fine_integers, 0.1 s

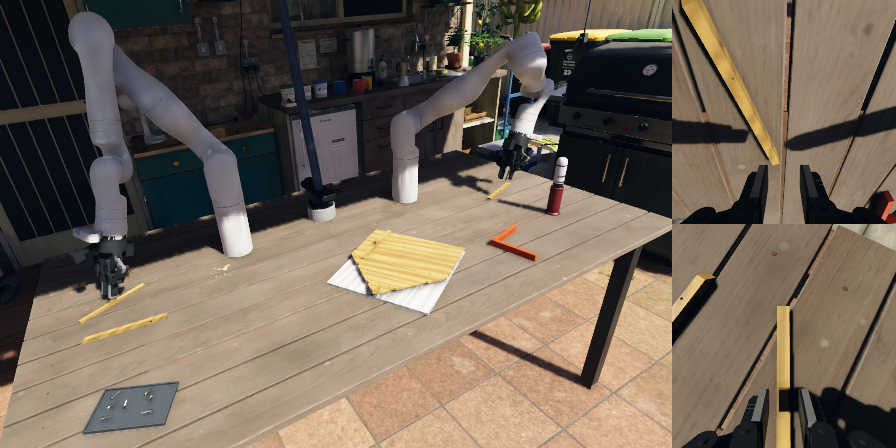R 134 -692 49, 16 -30 -94, -88 -48 0, 24. L 257 636 89, 7 -41 -91, 100 3 6, 26. Camera 1196 -536 641, -80 39 -46, 47 88 -7
13400,-69242,4924,25167,-14946,4485,2399,25749,63573,8851,19458,19826,-3518,2576

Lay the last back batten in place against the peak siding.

13399,-69239,4940,25157,-14946,4473,2400,23325,66713,8946,17718,21266,-3556,2576
